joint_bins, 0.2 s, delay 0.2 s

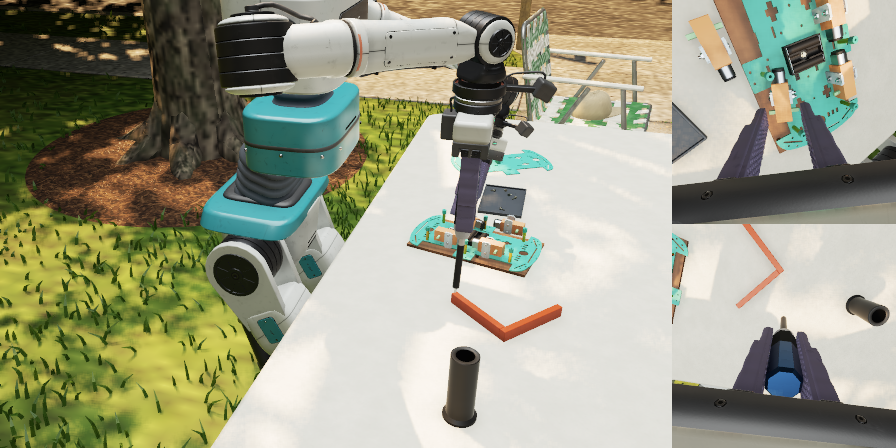R joints 128 66 -123 113 -75 87 42, 400 -332 222, -1 0 -100, 0 -100 0, 28. L joints 64 36 -82 106 -94 74 40, 369 47 44, -18 -34 -92, -40 -83 38, 41. Torso joints 347. Base. Camera 451 -1186 658, -25 85 -47, 96 27 -1

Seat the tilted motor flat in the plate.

128 128 128 128 128 128 128 35 128 128 128 128 128 128 128 1 128 128 128 128
